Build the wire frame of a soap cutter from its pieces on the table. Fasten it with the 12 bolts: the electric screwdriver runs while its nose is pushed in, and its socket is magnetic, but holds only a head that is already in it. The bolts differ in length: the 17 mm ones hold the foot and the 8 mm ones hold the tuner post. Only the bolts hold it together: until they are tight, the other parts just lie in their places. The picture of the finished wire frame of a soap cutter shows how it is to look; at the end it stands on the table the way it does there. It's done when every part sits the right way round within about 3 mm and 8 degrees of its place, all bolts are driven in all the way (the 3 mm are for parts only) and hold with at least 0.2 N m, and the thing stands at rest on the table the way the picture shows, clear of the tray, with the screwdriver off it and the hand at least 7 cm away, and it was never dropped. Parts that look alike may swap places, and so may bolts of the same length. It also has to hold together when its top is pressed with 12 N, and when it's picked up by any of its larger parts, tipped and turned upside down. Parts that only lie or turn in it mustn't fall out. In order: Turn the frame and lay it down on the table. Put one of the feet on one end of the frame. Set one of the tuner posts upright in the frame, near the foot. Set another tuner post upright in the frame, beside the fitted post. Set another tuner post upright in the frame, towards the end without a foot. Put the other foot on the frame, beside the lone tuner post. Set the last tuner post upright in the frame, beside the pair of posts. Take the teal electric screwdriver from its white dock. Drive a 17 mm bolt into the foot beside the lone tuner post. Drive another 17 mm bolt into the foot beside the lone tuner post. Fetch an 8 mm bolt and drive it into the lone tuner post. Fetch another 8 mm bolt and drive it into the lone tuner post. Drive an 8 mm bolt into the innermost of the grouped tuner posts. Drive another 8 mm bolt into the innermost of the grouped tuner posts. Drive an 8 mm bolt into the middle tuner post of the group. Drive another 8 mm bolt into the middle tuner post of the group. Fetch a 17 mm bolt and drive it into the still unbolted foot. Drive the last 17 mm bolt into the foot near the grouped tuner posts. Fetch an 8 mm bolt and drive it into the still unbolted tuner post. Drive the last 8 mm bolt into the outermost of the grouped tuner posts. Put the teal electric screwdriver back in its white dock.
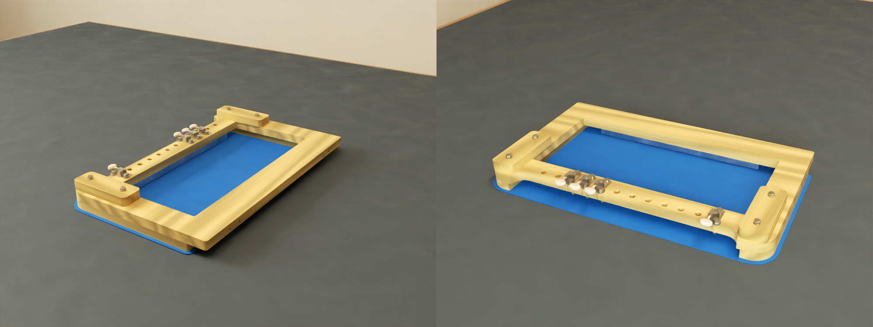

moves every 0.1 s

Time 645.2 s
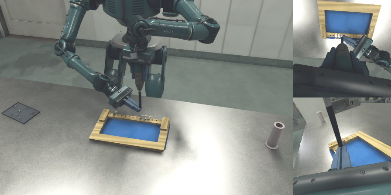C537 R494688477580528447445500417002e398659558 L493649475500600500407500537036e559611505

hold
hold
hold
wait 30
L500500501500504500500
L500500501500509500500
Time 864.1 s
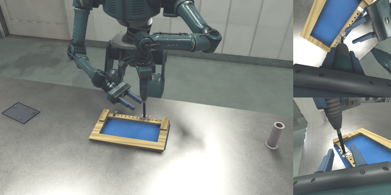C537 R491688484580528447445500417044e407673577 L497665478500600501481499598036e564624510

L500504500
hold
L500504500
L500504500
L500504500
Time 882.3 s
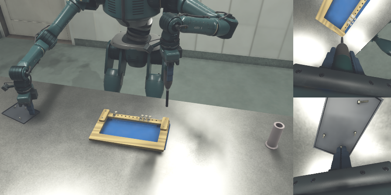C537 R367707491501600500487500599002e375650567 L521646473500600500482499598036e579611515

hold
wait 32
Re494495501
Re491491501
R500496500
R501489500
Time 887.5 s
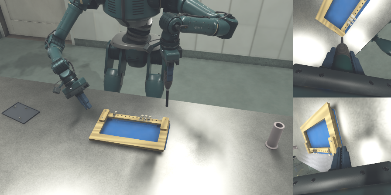C537 R440693484555576465422561512002e381660574 L520646473500600500482499598036e579611515

R553496495477482497500e520515502
R553496495476482498500 L500499500500498500500
R553496495475483498500 L500498500500496500500
R553496495474485498500 L499498500500491500500e501494500
R554497495474486499500 L499499500500486500500e502489500
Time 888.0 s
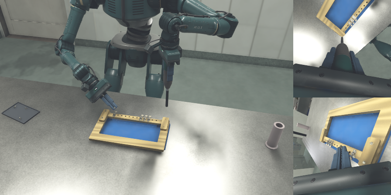C537 R469690482570555454429557459002e393666574 L520646473500600500472499596036e579610515

R553497495473487500500 L500499500500480500500
R553496495472488500500 L500499500500474500500
R552495496472490500500e531506496 L499499500500470501500
R552495496471491501500 L499499500500467500500
R548496496473493501500 L500499500500469500500
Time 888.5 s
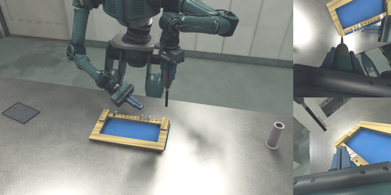C537 R495688481579532448440529426002e408670571 L520646473500600500432499573036e580609515

R542497496476495501500 L500499500500474500500
R537498494480496501500 L500499500500478500500
R537498489484497501500 L500499500500481500500e501497500
R536498486489499501500e544495491 L500500500500485500500
R528499488494500501500 L500502500500490500500e501500501
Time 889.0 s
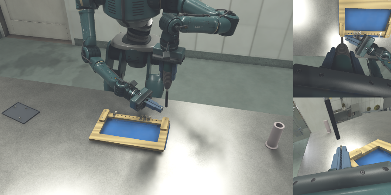C537 R518687476583514445445501417002e428670567 L521646473500600500408500539036e580608515

R517499492e517489489 L500503500
R507502496 L500503501500499500500
R502499498
hold
L500499500
hold
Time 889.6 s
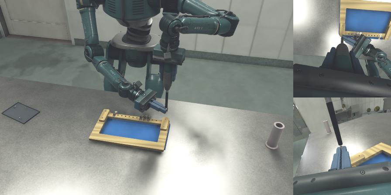C537 R521687474582514445444500417002e433667564 L521647473500600500407500537036e580609516

hold
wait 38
L500500501
L501501501
L501501500
L500501500
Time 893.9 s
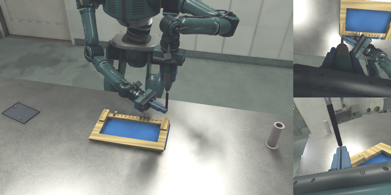C537 R521687474582514445445500417002e433667564 L521648473500600500407500537036e580609516

hold
L500500500
L500500500
L500501500
hold
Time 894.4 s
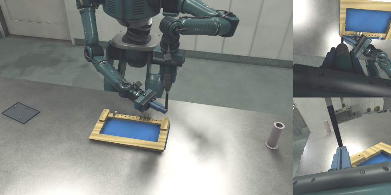C537 R521688474582514445444500417002e433667564 L521649473499600500407499537036e580609516

hold
hold
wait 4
Le494520499
hold
hold
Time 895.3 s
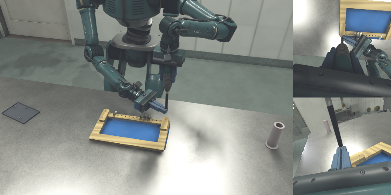C537 R521688474582514445444500417002e432667564 L521649473500600500407500537036e579615516

hold
L500500501
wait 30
L500500500500501500500
L500500500500506500500
L500500500500512500500
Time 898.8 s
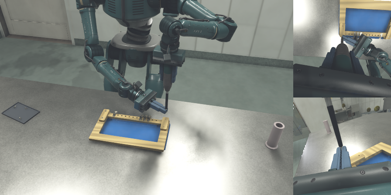C537 R521688474582514445444500417002e433667564 L521649473499600500408500540036e579615516

L500499500500516500500
L500499500500518500500
L500500500500518500500
L500500501500518500500
L500499501500518500500
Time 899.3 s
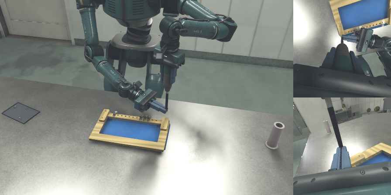C537 R521687474582514445444500417002e433667564 L521649473499600500426499567036e579614516

L499499500500519500500
R499500500 L499499500500519500500
L500500500500518500500
L500499500500518500500
L500499500500518499500
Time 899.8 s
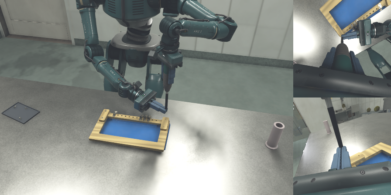C537 R521687474582514445444500417001e433667564 L520649473499600500451499587036e579614516

L500500501500518499500
L500500501500517500500
L501500501500514500500
L500500500500510500500
L500500500500505499500
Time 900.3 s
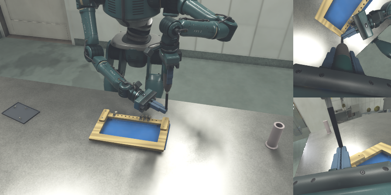C537 R521687474582514445444500417001e433667564 L520649473499600500479500598036e579614516

hold
hold
L501499500500500500500
hold
hold
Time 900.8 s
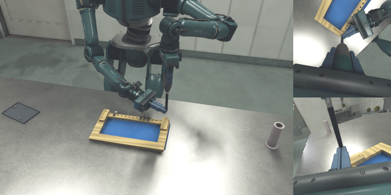C537 R521687474582514445445500417001e433667564 L520649473499600500482499598036e579614516

Le494515499
hold
hold
hold
hold
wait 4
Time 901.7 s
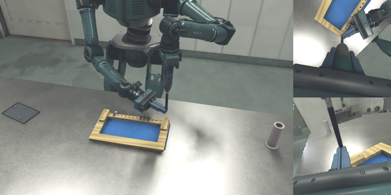C537 R521687474582514445445500417001e432668564 L520649473499600500482499598036e578618516

hold
hold
hold
hold
hold
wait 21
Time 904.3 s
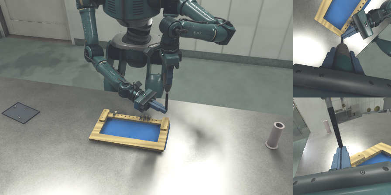C537 R521687474582514445445500417001e432668564 L520649473499600500482499598036e578618516

R500500500500500500514
R500500500500500500508
hold
hold
hold
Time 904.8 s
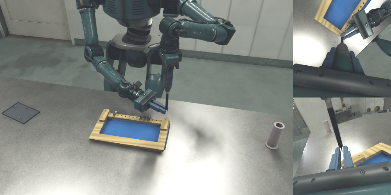C537 R521687474582514445445500417008e432668564 L520649473499600500482500598036e578618516

L499497500e500495499
R498500502500500500536
R496500504 L500497500
R491501506
R486501509
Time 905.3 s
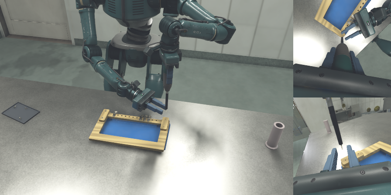C537 R519687476582514445445500417026e430668565 L520649473499600500482499598036e578617516

R486500510 L500502500e501497500
R489500508 L499509500e503495501
R493499504 L499514500
L499518501
L499516501
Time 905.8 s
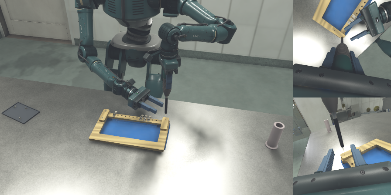C537 R514687479582514445445500417044e423670567 L520656473499600500482500598036e579617516

L499509500
L499503500
L500502500
hold
L500500500
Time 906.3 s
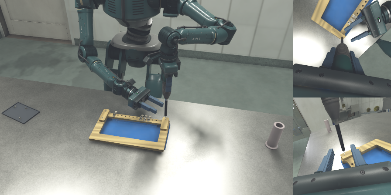C537 R514687479582514445445500417044e423670567 L520658473499600500482499598036e579618517

hold
hold
hold
hold
hold
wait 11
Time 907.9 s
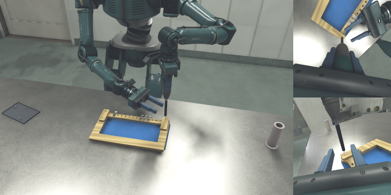C537 R514687479582514445445500417044e423670567 L520658473499600500482500598036e579618517

hold
hold
hold
hold
hold
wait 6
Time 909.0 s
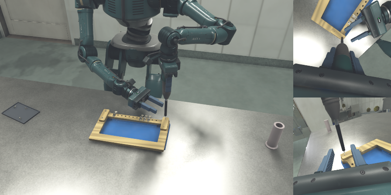C537 R514687479582514445445500417044e423670567 L520658473499600500482500598036e579618517

hold
hold
hold
hold
hold
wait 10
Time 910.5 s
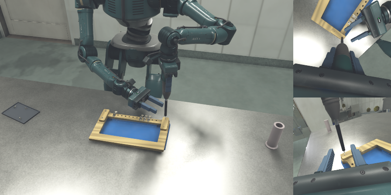C537 R514687479582514445445500417044e423670567 L520658473499600500482500598036e579618517

hold
hold
hold
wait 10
L501499500
L501500500
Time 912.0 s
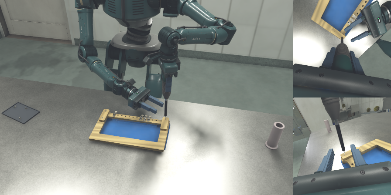C537 R514687479582514445445500417044e423670567 L520658473499600500482500598036e579618517

L501501500
hold
L501500501
L500501501
L500501500
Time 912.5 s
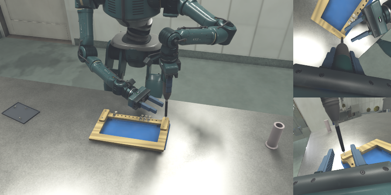C537 R514687479582514445445500417044e423670567 L520659473499600500482500598036e579619517

L500501500
hold
L500500500
L500500500
L500501500
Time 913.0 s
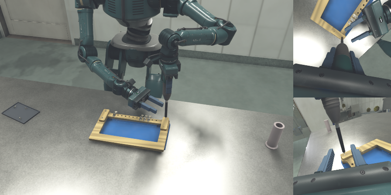C537 R514687479582514445445500417044e423670567 L520660473499600500482499598036e579619517

hold
hold
hold
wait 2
Le496511501
hold
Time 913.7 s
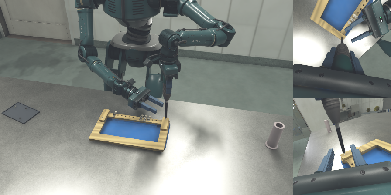C537 R514687479582514445445500417044e424670567 L520660473499600500482499598036e579621518

hold
hold
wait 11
L500501500
L500504500
L500506501
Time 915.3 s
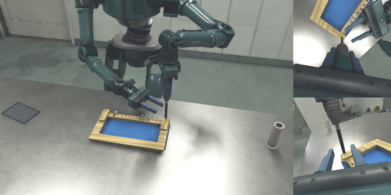C537 R514687479582514445445500417044e424670567 L520662473499600500482499598036e579622518

L500506501
L500507500
hold
hold
L500505500
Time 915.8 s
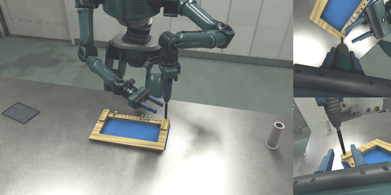C537 R514687479582514445445500417044e424670567 L520663473499600500482500598036e579623518

hold
hold
L500505500
hold
hold
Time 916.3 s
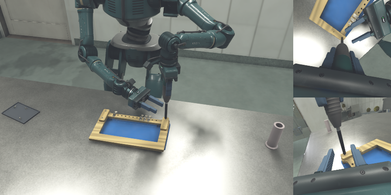C537 R514687479582514445445500417044e424670567 L520663473499600500482499598036e578623518

hold
Le497511502
L500505500
L500506500
hold
